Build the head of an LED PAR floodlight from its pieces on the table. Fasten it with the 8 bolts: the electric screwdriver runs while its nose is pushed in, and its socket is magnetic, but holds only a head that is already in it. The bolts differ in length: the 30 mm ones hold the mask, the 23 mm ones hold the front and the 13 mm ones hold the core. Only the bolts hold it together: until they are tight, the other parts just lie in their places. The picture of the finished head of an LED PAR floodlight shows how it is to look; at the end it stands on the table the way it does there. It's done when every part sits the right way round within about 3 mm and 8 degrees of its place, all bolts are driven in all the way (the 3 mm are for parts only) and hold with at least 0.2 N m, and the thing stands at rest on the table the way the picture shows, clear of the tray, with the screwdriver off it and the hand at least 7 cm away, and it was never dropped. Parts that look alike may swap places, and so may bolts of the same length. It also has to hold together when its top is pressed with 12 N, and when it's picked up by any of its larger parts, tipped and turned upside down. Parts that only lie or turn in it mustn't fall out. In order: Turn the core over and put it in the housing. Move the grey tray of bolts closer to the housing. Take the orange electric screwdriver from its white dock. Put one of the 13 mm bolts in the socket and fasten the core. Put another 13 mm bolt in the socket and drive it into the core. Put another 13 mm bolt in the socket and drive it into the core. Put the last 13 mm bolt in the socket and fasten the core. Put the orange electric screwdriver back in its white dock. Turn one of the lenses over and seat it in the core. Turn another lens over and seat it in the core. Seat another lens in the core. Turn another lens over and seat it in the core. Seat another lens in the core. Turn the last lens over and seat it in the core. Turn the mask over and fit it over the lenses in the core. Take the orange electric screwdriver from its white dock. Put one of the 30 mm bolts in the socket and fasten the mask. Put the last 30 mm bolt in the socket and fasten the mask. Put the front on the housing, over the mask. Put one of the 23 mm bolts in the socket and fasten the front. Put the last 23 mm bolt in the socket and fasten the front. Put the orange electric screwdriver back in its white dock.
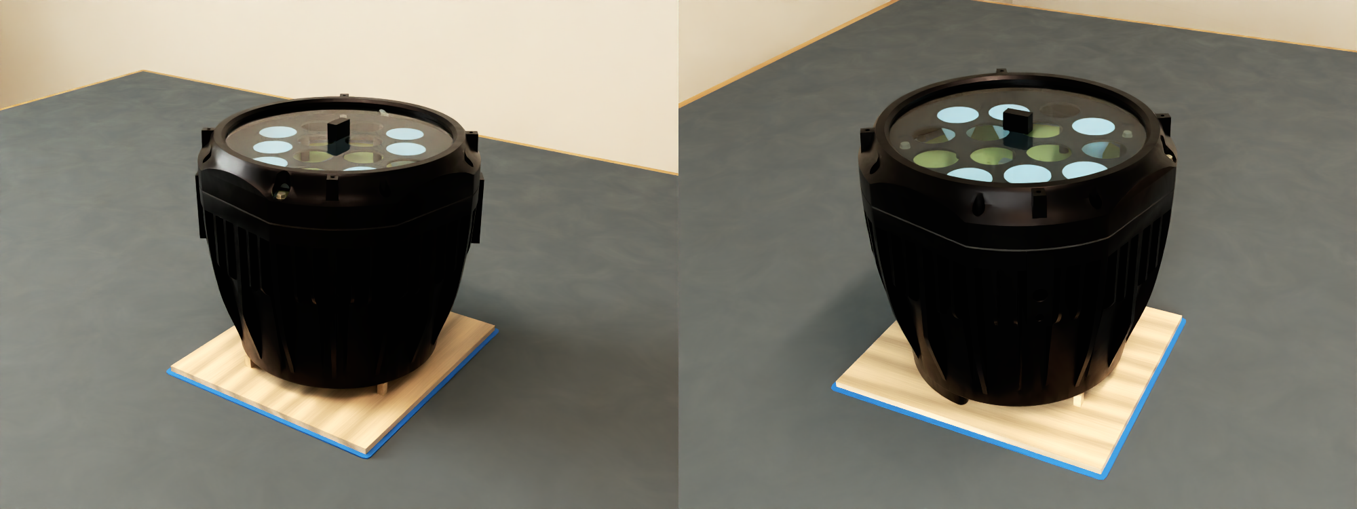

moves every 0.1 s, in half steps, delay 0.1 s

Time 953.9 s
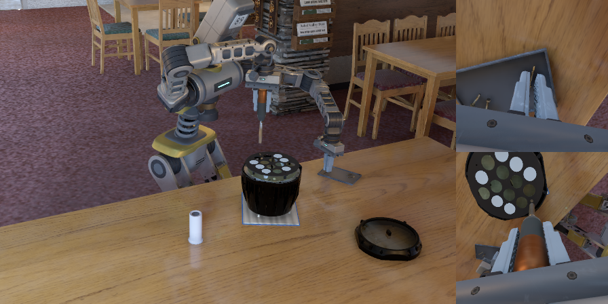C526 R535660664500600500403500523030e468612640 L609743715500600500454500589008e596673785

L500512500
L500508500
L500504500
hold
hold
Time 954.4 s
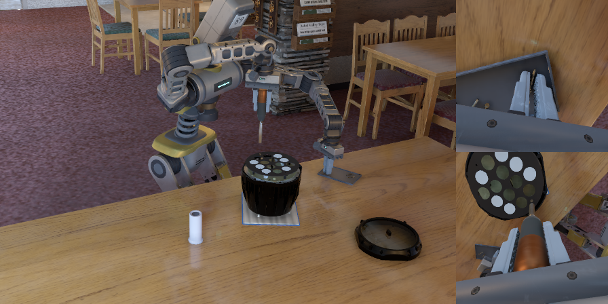C526 R535660664500600500403501523030e468612640 L609745715500600500454500589008e596674784

hold
hold
hold
hold
hold
hold
hold
L500504500500500500492
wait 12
R506498501 L500502500
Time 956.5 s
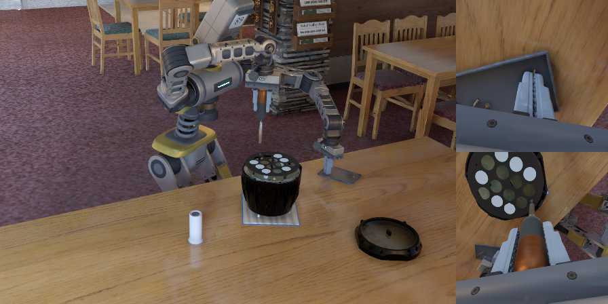C526 R535660664500600500403501523030e468612640 L609745715500600500454500589002e596674784

R514494503 L500496500
R529492508 L498488500500498500500
R545490510 L498476498500496502500
R563486514e556484525 L497468495499488504500
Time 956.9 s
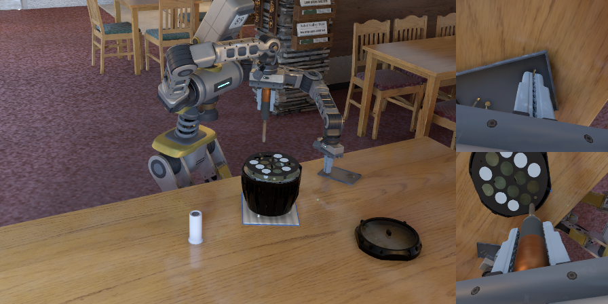C526 R540659665500600500403500523030e471612641 L608744715500600500454500589002e596674784

R578480517 L494464491499478508500
R590478519 L487466483497468514500
R598478520 L483472481496458520500
R596480520 L480474476496448522500
